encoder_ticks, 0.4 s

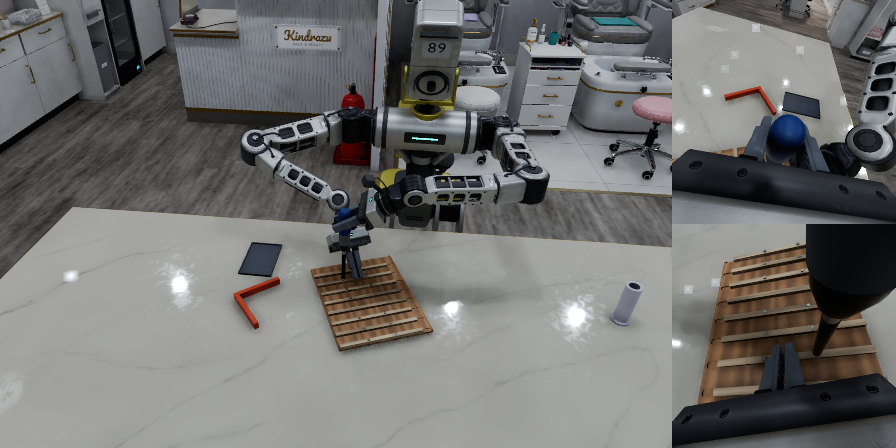R joints 84 63 -116 134 -159 46 -109, 410 -155 32, 61 34 -72, 49 -87 0, 4. L joints 91 10 -90 88 -74 32 -17, 427 -205 208, 3 -86 -52, -100 -3 0, 34. Torso joints 317. Base. Camera 1492 -57 940, -82 -12 -57, -15 99 0
3006,2769,732,3570,240,2568,808,4,3082,2157,1023,3055,1202,2416,1852,34,317,0,0,2048

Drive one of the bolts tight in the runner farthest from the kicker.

3004,2767,729,3567,245,2570,808,7,3086,2150,1024,3046,1205,2424,1852,0,317,0,0,2048
